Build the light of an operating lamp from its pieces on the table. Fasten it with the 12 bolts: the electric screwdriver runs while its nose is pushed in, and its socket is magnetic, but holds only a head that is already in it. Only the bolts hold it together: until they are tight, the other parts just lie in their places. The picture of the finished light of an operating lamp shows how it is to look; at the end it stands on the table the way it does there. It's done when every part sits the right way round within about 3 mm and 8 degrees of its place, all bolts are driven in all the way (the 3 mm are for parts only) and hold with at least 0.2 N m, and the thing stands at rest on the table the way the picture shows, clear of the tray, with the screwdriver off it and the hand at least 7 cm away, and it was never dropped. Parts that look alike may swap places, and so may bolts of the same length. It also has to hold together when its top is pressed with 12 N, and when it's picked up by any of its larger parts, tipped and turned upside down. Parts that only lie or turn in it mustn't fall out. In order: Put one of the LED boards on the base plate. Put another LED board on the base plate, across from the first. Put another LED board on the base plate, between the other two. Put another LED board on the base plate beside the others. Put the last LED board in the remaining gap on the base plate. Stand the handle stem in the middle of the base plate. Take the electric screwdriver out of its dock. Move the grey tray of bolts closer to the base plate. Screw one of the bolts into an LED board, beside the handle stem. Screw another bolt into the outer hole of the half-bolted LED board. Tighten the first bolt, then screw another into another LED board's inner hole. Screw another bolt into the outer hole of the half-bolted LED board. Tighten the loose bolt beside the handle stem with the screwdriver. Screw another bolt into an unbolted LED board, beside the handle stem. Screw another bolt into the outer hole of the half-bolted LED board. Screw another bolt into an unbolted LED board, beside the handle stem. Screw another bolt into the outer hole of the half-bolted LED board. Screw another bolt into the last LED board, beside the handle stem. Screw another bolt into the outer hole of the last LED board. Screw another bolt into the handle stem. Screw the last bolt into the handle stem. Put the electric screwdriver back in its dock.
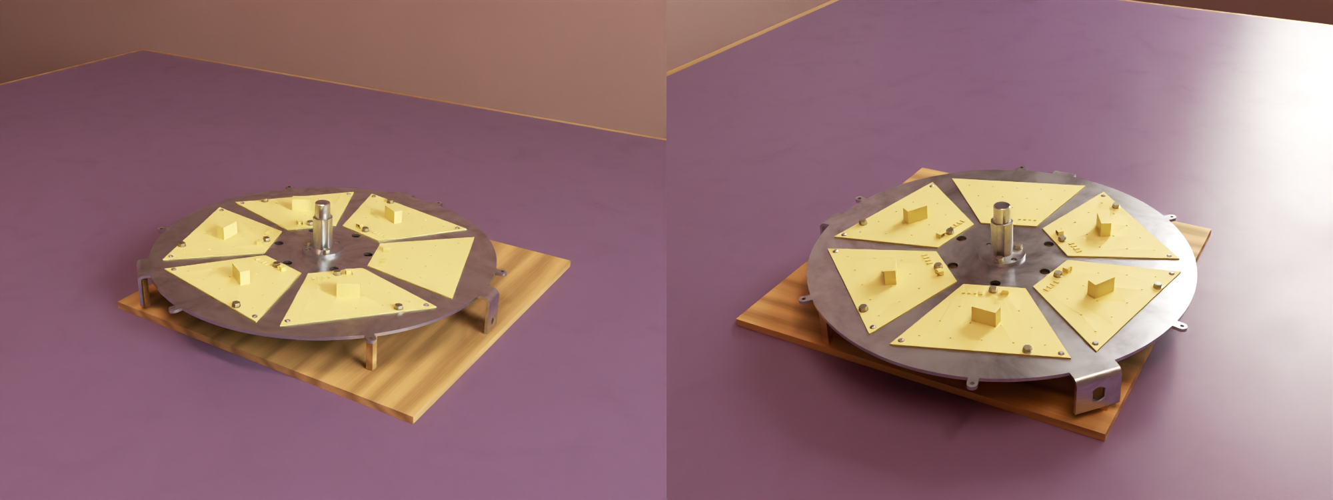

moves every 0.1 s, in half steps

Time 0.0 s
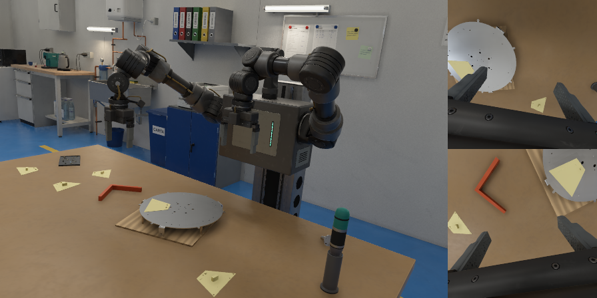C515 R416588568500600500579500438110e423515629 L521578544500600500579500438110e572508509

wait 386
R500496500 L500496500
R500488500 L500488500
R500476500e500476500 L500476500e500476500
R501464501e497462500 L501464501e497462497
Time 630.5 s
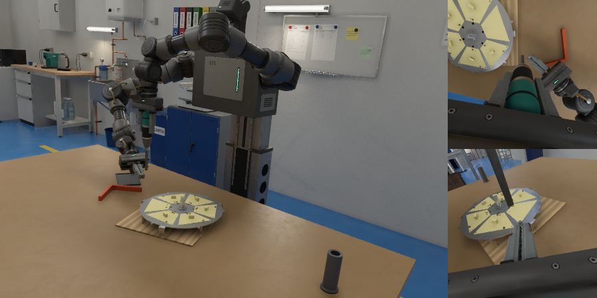C515 R435623582550526418415500448002e380562682 L438577579500600500416500554036e495486562

R526504473
R510502488500500500500
hold
hold
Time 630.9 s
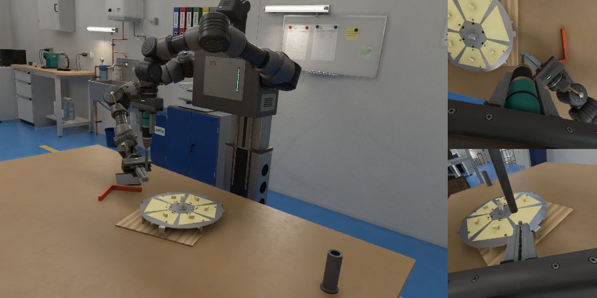C515 R438624578551524418415500447002e383565679 L439577579499600500416500554036e495486562

hold
hold
R501498501
L501496501
hold
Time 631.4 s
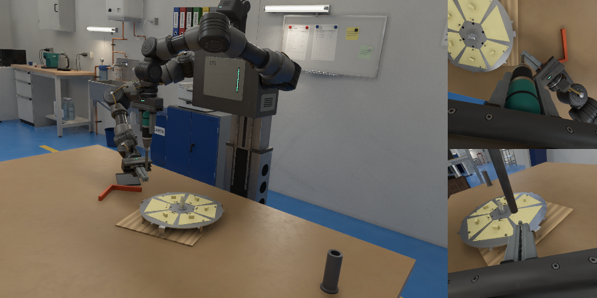C515 R438624578551524418415500447002e382565679 L439577579500600500416500554036e495486562

hold
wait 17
R501498501 L500498500500498500500
R501490504 L500498500500488500500
R503482506 L501498501500476500500
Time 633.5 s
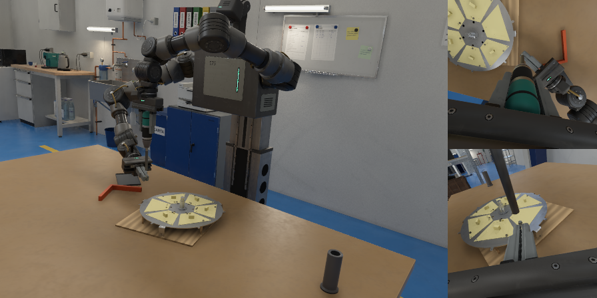C515 R438623578551524418415500447002e382564679 L438577579500600500413500550036e495487562

R501478504 L501498501500462500500
R501478501 L503498500500454500500
R500482500 L503498500500452500500
R500488500 L501496501500464500500e502502496
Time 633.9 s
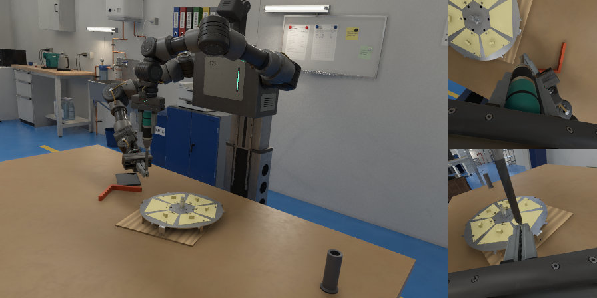C515 R438619579551524418415500447002e381562680 L439577579500600500404500526036e495489560

R501494501 L500498500500498500500
R500496500 L500496500500532500500
L501498501500554500500
L501498501500562500500
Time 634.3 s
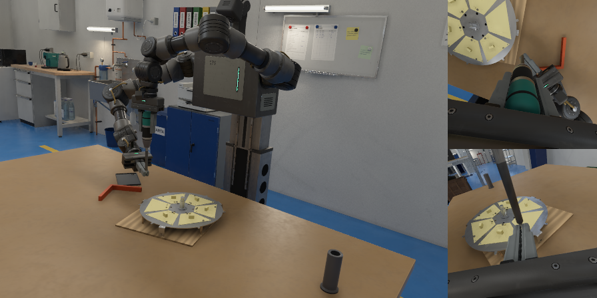C515 R438618579551524418415500447002e381561680 L439577579499600500410500543036e495488561

L501498501500566500500
R503498500 L501498501500566500500e502480511
R501496501 L501498501500564500500
R500496503 L501498501500562500500
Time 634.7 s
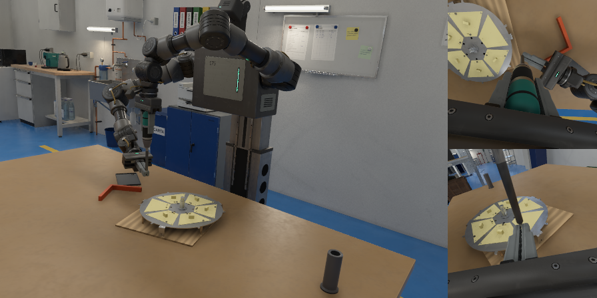C515 R438618579551524418415500447002e380562680 L439577579499600500437500578036e495484563

R499496501 L500498503501560501500
L501498501500548500500
R500496497 L500498500500510500500
L500498500500470500500
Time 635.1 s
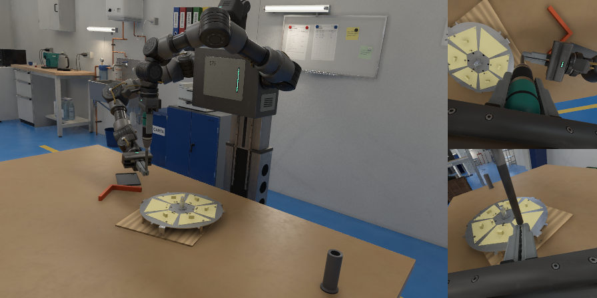C515 R438618579551524418415500447002e380561680 L439577579499600499454500589036e495482564

R501498499 L500498500503442500500
R503498500 L500498500503432500500
L500498500503428500500
R501498501 L501498501501428501500e500514492
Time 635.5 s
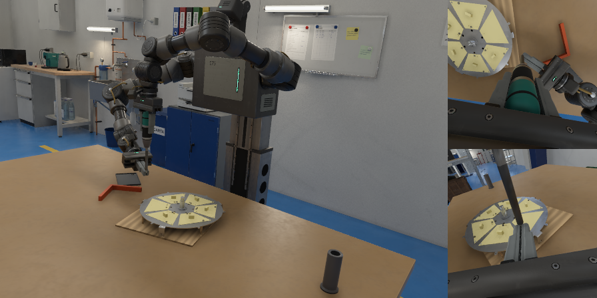C515 R438618579551524418415500447001e380561680 L439577579500600500419500559036e495486562

L501498501501428501500
L500498500500428500500
L500498500500426500500
L500500500500428500500
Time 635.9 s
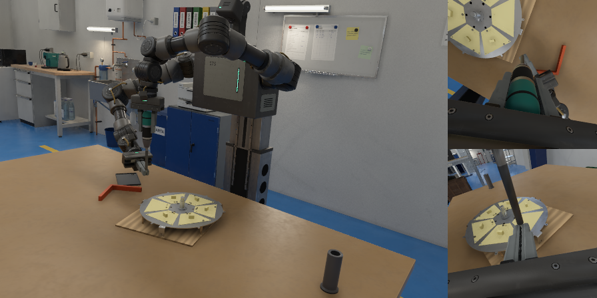C515 R438618579551524418415500447002e380561680 L438577579500600500401500514036e495489561

L503498500500428500500e502502496
L503498500500428500500e500494500
L501498501499430501500
L501500501500436500500e500502500
